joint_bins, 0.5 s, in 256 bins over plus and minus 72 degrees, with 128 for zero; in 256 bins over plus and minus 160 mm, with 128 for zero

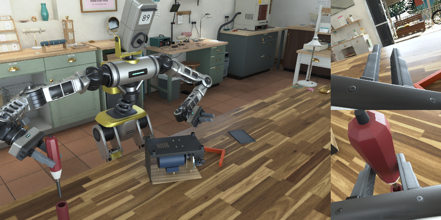R joints 49 84 -39 51 -46 82 -78, 448 -588 1030, 63 54 -56, 65 -76 0, 33. L joints 36 60 -98 125 -70 -93 -99, 401 245 920, 97 12 22, 22 -81 -53, 17. Torso joints 389. Base. Camera 1279 -859 1531, -69 62 -38, 67 75 0

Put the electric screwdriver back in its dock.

110 126 123 126 144 117 112 55 127 127 128 125 127 128 130 39 134 128 128 128
